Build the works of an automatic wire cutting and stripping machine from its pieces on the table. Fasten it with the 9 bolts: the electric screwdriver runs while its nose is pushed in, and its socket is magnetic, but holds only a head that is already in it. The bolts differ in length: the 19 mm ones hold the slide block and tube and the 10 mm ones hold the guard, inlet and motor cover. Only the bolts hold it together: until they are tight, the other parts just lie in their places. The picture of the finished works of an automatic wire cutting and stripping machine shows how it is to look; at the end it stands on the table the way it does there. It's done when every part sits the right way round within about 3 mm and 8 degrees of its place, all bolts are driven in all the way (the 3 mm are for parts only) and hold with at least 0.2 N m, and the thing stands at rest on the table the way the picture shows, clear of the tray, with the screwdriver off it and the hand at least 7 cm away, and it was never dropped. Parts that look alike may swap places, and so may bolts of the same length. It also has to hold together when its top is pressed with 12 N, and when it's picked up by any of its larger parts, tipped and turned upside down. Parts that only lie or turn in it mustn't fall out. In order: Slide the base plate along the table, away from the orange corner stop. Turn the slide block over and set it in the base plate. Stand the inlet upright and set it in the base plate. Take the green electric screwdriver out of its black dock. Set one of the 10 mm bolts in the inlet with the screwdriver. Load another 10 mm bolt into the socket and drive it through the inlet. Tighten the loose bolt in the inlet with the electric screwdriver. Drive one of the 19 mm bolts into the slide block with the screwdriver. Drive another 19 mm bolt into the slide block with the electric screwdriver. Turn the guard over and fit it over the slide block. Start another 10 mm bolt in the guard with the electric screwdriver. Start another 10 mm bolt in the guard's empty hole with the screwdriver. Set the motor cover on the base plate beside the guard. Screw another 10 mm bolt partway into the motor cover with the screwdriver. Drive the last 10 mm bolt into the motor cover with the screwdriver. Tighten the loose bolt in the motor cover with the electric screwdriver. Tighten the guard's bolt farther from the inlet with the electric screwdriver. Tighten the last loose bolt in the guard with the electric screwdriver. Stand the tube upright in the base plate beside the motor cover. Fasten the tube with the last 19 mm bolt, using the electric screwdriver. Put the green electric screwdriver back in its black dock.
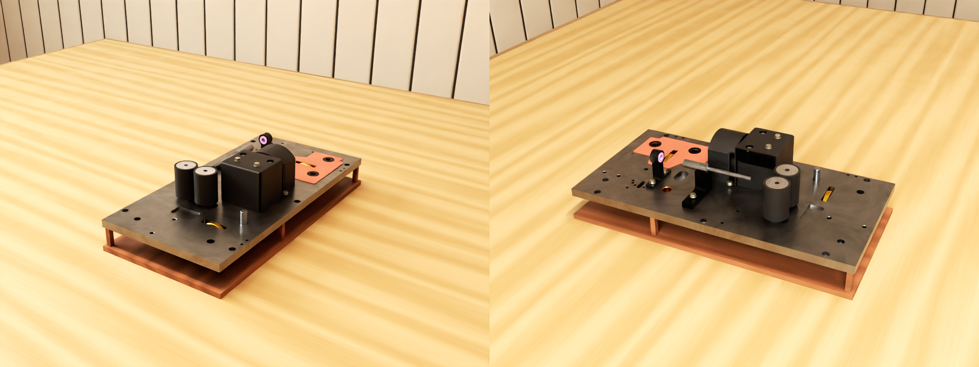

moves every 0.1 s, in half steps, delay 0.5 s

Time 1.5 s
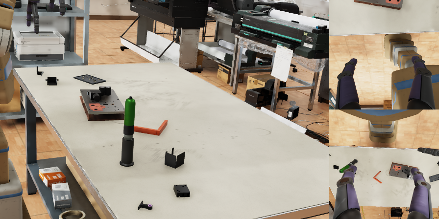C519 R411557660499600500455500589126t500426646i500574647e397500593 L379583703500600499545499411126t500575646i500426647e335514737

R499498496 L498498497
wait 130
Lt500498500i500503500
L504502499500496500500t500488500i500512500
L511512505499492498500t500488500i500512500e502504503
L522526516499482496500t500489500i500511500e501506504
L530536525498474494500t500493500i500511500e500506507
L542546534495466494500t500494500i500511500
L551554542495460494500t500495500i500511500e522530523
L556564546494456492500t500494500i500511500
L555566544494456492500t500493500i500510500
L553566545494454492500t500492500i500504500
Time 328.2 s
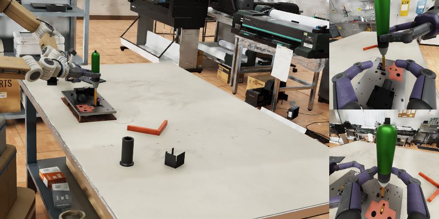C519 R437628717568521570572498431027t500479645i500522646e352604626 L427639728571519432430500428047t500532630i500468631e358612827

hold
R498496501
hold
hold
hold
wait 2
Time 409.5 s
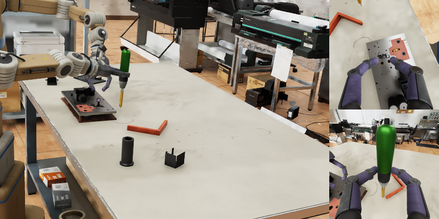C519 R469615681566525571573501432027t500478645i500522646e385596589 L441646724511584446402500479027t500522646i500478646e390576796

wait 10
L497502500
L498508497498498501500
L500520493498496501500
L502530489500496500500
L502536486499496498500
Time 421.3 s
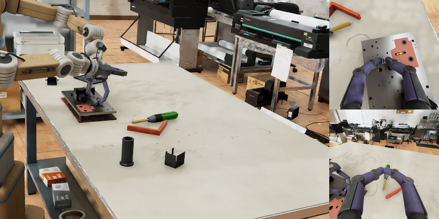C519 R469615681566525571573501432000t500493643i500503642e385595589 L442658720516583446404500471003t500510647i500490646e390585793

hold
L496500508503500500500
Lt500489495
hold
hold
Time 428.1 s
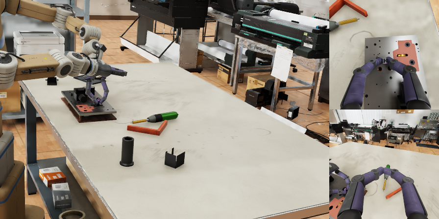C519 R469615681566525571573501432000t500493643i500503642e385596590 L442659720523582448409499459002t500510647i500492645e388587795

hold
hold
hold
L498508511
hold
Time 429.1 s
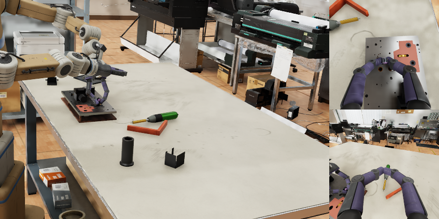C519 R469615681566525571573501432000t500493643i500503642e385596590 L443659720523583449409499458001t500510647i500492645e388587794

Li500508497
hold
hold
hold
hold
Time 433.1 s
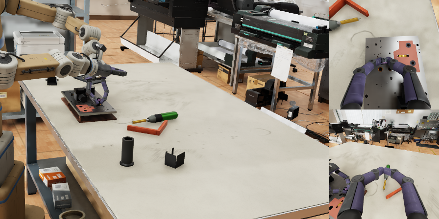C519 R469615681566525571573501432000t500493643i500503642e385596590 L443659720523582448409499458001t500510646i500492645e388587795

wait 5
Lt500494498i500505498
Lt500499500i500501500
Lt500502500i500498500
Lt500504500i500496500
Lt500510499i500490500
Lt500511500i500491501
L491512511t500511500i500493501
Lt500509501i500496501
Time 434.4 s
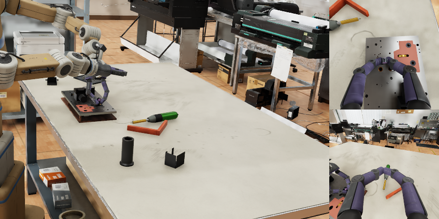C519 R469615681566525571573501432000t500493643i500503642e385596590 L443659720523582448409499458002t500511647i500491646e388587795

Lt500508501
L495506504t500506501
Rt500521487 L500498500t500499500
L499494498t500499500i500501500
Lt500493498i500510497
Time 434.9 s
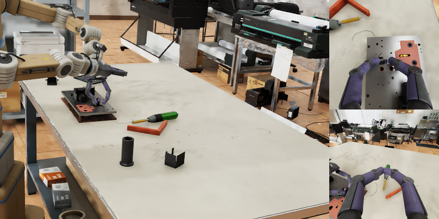C519 R469615681566525571573501432000t500495643i500502642e385596590 L443659721523583449410499457021t500520645i500482646e388587795

Lt500495499i500508498
Lt500495499i500507498
Lt500495499i500506498
Li500507498
Lt500494499
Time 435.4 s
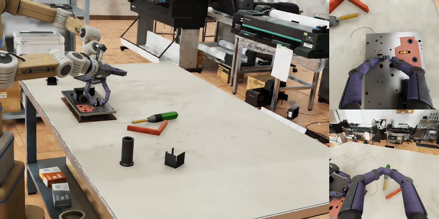C519 R469615681566525571573501432000t500495643i500501642e385596589 L442660722523583450409499458027t500525646i500481646e388587795

Lt500495499
Lt500496499i500506498
Lt500497499i500504498
Lt500498499i500502499
Lt500499500
hold
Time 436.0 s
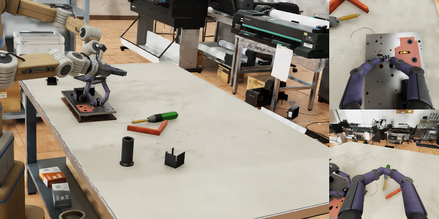C519 R469615681566525571573501432000t500495643i500501642e385596589 L442660722523583450409499458021t500523645i500485646e388587795

Lt500497500i500504499
Lt500497500i500495501
Li500494501
Lt500497500i500493501
L498498501i500497500
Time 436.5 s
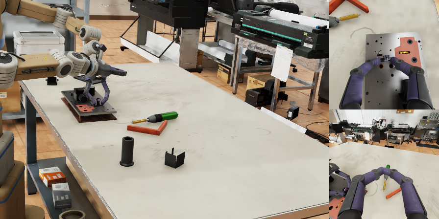C519 R469615681566525571573501432000t500495643i500501642e385596589 L442660722523583450409499458022t500523645i500485646e388587795

Rt500522487i500472481 Li500500501
Li500501500
hold
hold
hold
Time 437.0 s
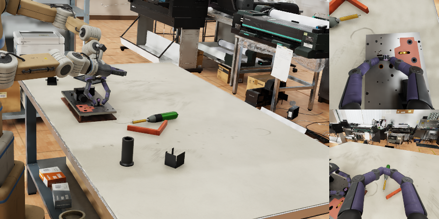C519 R469615681566525571573501432000t500494643i500502642e385596589 L442660722523583449409499458025t500521646i500480646e388587795

hold
hold
Lt500500501
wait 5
Lt500500499
hold
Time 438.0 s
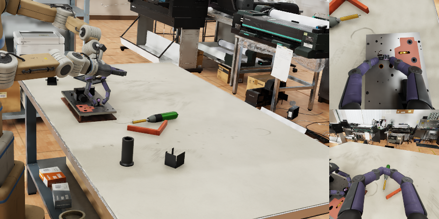C519 R469615681566525571573501432000t500495643i500501642e385596589 L442660722523583449409499458024t500520647i500480647e388587795

hold
hold
hold
hold
hold
hold
hold
Lt500500501
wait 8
Lt500501500
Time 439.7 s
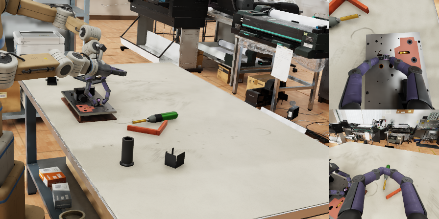C519 R469615681566525571573501432000t500495643i500501642e385596589 L442660722523583449409499458024t500520646i500480647e388587795

hold
hold
hold
hold
hold
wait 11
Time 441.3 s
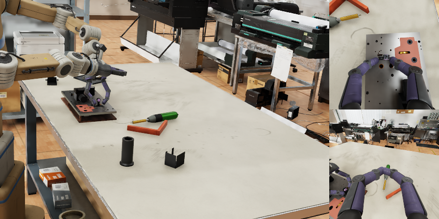C519 R469615681566525571573501432000t500495643i500501642e385596589 L442660722523583449409499458024t500521646i500480647e388587795

hold
hold
hold
Lt500500499
hold
hold
hold
Lt500500501
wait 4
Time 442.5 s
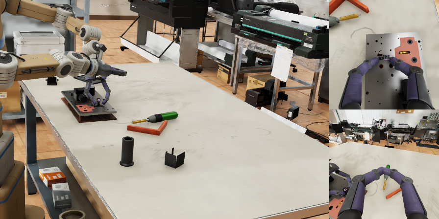C519 R469615681566525571573501432000t500495643i500501642e385596589 L442660722523583450409499458024t500521645i500480647e388587795

hold
hold
hold
Lt500500501
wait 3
Lt500501500
hold
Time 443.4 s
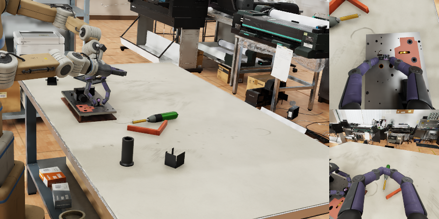C519 R469615681566525571573501432000t500495643i500501642e385596589 L442660722523583450409499458024t500520646i500480647e388587795

hold
hold
hold
hold
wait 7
Lt500501500
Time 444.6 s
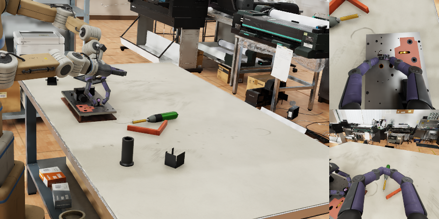C519 R469615681566525571573501432000t500495643i500501642e385596589 L442660722523583449409499458024t500520646i500480647e388587795

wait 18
Lt500500501
hold
hold
hold
Lt500501500
hold
hold
hold
hold
hold
hold
hold
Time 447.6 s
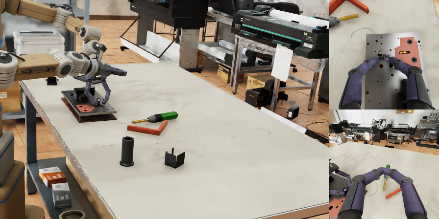C519 R469615681566525571573501432000t500495643i500501642e385596589 L442660722523583449409499458024t500520646i500480647e388587795

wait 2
Lt500503500i500498500
L499498498t500504500i500497500
L499494498i500498500
L496490498t500507500i500495500
L496486498t500503500i500497500
Rt500522486 L494482499t500503500i500496500
L492478499
L493474500
L491470501
L492468506
L492470506
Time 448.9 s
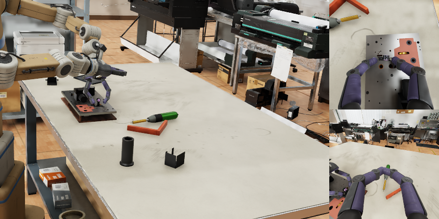C519 R469615681566525571573501432000t500495644i500501642e385596589 L442658722523583450409499458035t500527646i500475647e388586795

L494478505
hold
hold
hold
hold
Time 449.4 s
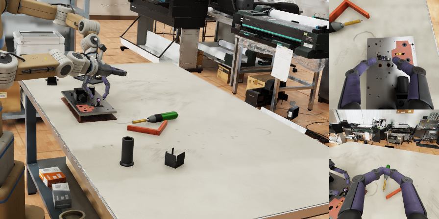C519 R469615681566525571573501432000t500495644i500501642e385596589 L441652722523583450410500457038t500528646i500473647e388584797

hold
hold
hold
hold
hold
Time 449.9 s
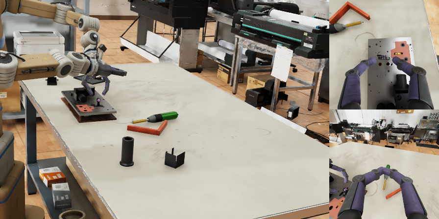C519 R469615681566525571573501432000t500495644i500501642e385596589 L440650723523583450409499458038t500528646i500473647e388583798

hold
hold
hold
hold
hold
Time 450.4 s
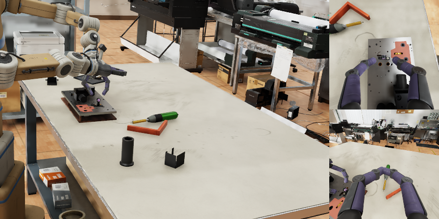C519 R469615681566525571573501432000t500495644i500501642e385596589 L440650723523583450409499458038t500528646i500473647e388583798

hold
hold
hold
hold
hold
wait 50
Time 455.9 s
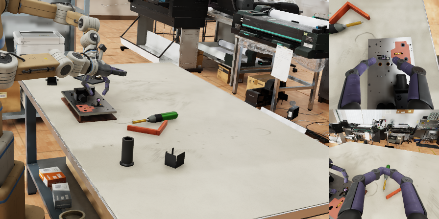C519 R469615681566525571573501432000t500495644i500501642e385596589 L440650723523583450409499458038t500528646i500473647e388583798

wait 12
R497496500 L497494500
R495492496494498495500t500513492i500483489 L497482500
R490486493483496487500t500491500i500508501 L496468501
R482478486469492478500t500478502i500529504 L496462501
R477468479458488469500t500473503i500533505 L497462500
R473458473443484460500t500479502 L499472498
R468454469435480456500i500513501
R467454465431478454500e496432471
R467460462430476455500
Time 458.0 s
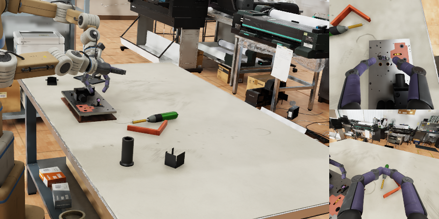C519 R468614680566526570574492433000t500491643i500503642e385594588 L440646723523583450409499458038t500528646i500473647e388581799

R469462458428472456500
R468462456428470459500
R468468456429468460500
R472476458427466461500
R478482457428464463500e487452489
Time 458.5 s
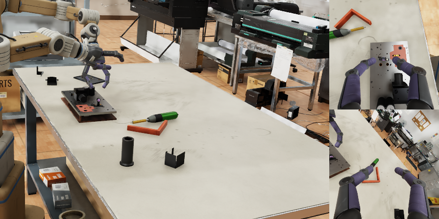C519 R461604672568537564568436465051t500466646i500534646e383581581 L440642722523583450409499458038t500528646i500473647e388579799

R481482454428464466500
R481484454429462468500
R481488454428460469500
R484496455429456470500
R487498455430456472500
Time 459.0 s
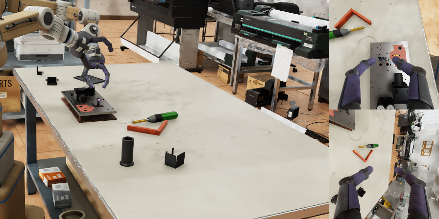C519 R454597660567549555538413532052t500466646i500534646e379568574 L440642722523583450409499458038t500528646i500473647e388579799

R491502454431454474500
R493506456428452476500
R498512457429450478500e501480504
R503516463431450481500
R506522464431448481500
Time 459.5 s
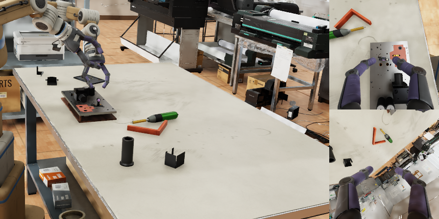C519 R450596648566561545493446584052t500466646i500534646e375558572 L440642722523583450409499458038t500528646i500473647e388579799

R504526465431446484500
R508528467433444487500
R511532467435442488500
R518540470435442488500
R520546473436442490500e521496522
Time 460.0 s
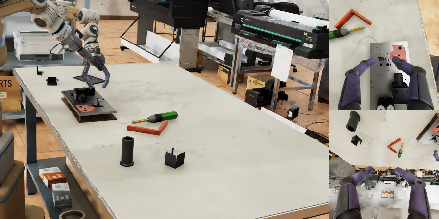C519 R450600636563571532448508585052t500466646i500534646e373554571 L440642722523583450409499458038t500528646i500473647e388578799

R521552477436440494500
R521554482438438496500
R523562483437436499500
R524568482438436500500
R524576482440434502500
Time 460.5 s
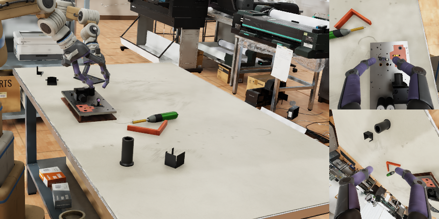C519 R454609626559579518420552531052t500466646i500534646e376553573 L440642722523583450409499458038t500528646i500473647e388578799

R525578487442434502500
R527588493443432507500
R527590500447436509500
R526586506451440508500
R524570505460448507500
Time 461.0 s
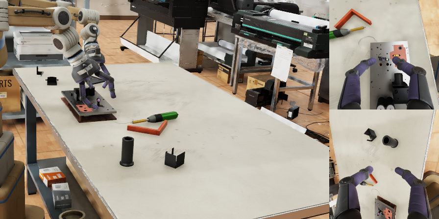C519 R460626621553585505425549456052t500466646i500534646e383554581 L440642722523583450409499458038t500528646i500473647e388579799

R518550504469460505500
R511530502480476503500
R503514500491488501500
hold
hold
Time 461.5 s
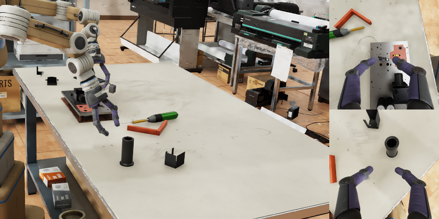C519 R468649619547588493464512408052t500466646i500534646e393561594 L440642722523583450409499458038t500528646i500473647e388579799

hold
hold
hold
B500499502
B500496508
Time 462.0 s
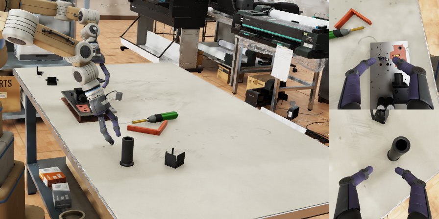C519 R470655619546588489479499402052t500466646i500534646e397565602 L440642722523583450409499458038t500528646i500473647e388579799

B500491518
B500486529
B500480540
B500475550
B500471559
B501468567
B501464575
